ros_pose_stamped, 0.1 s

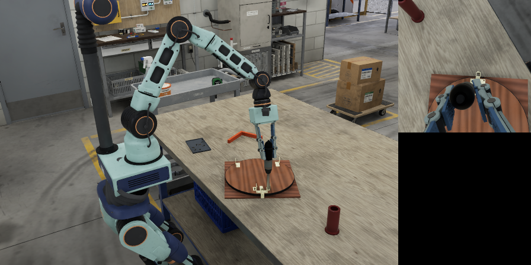R 458 -215 945, -7 -31 -95, -98 21 0, 30. Base. Camera -314 -1274 1635, 38 83 -41, 90 -44 -6
pose: {position: {x: 0.4576, y: -0.2148, z: 0.9451}, orientation: {x: 0.622, y: -0.767, z: 0.102, w: 0.126}}
gripper: {position: 0.0305}
base: {forward: 0.0000, left: 0.0000, turn_left: 0.000}

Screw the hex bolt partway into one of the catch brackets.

pose: {position: {x: 0.4575, y: -0.2148, z: 0.9394}, orientation: {x: 0.621, y: -0.767, z: 0.102, w: 0.125}}
gripper: {position: 0.0155}
base: {forward: 0.0001, left: 0.0000, turn_left: 0.000}
